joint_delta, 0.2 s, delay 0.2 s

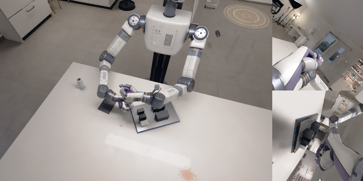R joints 39 31 -37 75 117 -65 -159, 625 -78 879, 66 70 -27, -73 68 -1, 0, tips 18 42 106, 19 54 108, 7 44 63, -10 43 56, -22 42 51. L joints 49 3 -32 74 107 -50 17, 588 -140 1092, -48 -88 2, -86 47 -19, 0, tips 36 -65 102, 20 -36 70, 6 -34 71, -9 -29 68, -21 -28 68. Torso joints 653. Base. Camera 1045 81 1784, -54 -16 -83, -30 95 2

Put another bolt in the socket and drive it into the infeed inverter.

R498498501498501500497500t501506496i501495497m500500500r500500500l500500500 L502502498502497500502500t497496499i502493485m500492485r498487481l498487479 B500500500
